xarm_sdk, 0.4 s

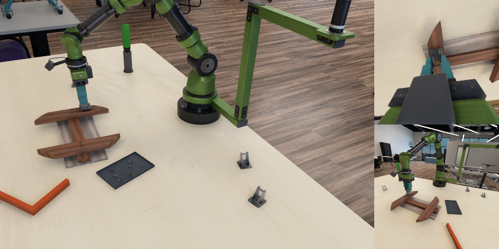R 405 -146 88, -2 0 -100, 10 99 0, 24. Camera 602 977 674, -42 -74 -54, -88 47 3
arm.set_servo_cartesian([404.9, -145.6, 87.7, 180.0, -1.1, 174.0])
arm.set_gripper_position(219)

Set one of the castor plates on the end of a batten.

arm.set_servo_cartesian([404.9, -143.2, 82.4, 180.3, 0.4, 174.5])
arm.set_gripper_position(1)
